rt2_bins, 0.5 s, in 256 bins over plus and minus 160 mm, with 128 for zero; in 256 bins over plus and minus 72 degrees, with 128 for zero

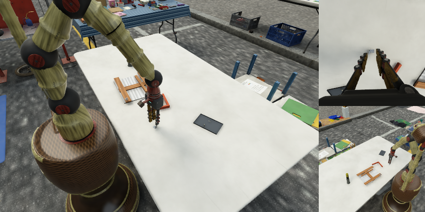R 414 -117 66, 0 1 -100, -17 99 1, 30. Base. Camera 79 -734 814, 38 63 -68, 86 -52 -1

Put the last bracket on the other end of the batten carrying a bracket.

0 128 125 118 128 128 128 197 128 128 128
